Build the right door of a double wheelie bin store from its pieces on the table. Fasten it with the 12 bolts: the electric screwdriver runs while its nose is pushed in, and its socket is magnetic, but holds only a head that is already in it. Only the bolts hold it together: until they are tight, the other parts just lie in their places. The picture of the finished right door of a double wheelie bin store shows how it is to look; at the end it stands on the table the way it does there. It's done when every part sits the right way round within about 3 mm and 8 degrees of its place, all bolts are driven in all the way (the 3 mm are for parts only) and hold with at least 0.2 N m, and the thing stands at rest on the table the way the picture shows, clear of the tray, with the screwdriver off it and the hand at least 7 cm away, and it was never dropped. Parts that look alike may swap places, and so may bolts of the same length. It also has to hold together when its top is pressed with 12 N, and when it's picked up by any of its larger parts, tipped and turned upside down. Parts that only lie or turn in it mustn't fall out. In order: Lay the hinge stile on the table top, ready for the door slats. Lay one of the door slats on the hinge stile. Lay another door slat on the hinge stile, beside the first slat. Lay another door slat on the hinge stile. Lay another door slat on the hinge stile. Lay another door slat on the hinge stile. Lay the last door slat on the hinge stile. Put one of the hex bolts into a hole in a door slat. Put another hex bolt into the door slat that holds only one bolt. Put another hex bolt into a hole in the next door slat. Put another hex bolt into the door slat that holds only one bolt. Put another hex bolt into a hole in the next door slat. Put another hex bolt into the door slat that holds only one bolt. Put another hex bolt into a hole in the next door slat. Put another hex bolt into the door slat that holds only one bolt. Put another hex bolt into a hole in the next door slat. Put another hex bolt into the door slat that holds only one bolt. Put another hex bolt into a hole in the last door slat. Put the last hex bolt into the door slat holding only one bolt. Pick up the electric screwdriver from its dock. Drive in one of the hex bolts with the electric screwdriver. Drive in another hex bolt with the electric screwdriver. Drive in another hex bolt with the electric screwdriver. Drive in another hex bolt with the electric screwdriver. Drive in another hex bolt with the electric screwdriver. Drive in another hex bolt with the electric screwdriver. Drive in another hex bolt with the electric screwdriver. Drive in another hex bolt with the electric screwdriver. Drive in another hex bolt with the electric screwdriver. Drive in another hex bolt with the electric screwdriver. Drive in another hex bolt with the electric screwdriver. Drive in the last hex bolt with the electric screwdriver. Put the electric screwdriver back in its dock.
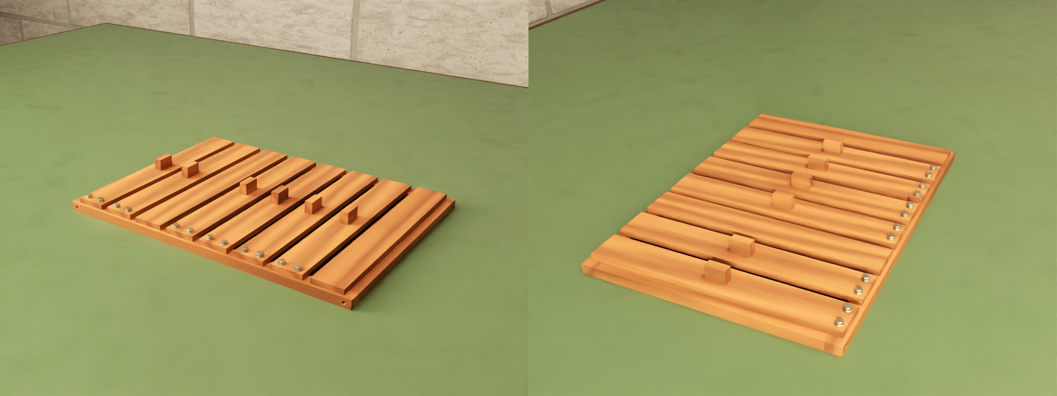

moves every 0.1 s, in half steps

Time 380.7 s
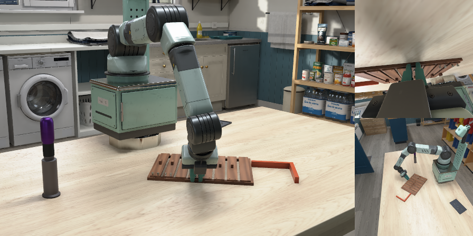C513 R516616541496580560400500494009e494507554

hold
hold
hold
hold
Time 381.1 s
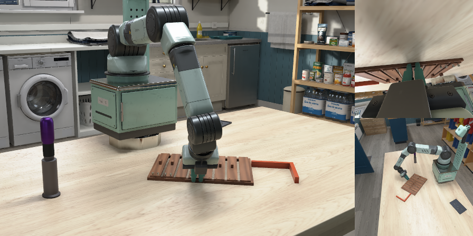C513 R516616541497580560400500494009e494507554

hold
hold
hold
hold
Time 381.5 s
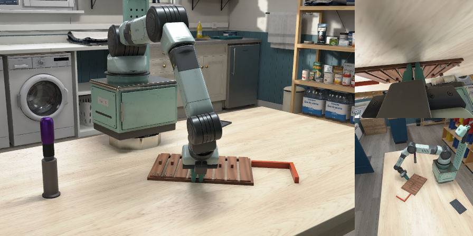C513 R516616542497580560400500494009e494507554

hold
hold
hold
hold
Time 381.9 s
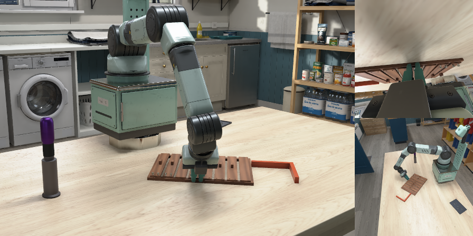C513 R516616542497580560400500494009e494507554

hold
hold
hold
hold
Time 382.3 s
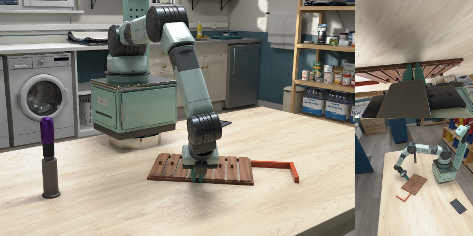C513 R516616542497580560400500494009e494507554

hold
hold
hold
hold
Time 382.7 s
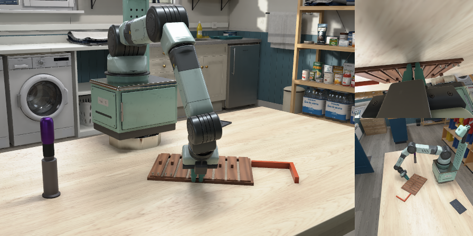C513 R516616542497580560400500494009e494507554

hold
hold
hold
hold
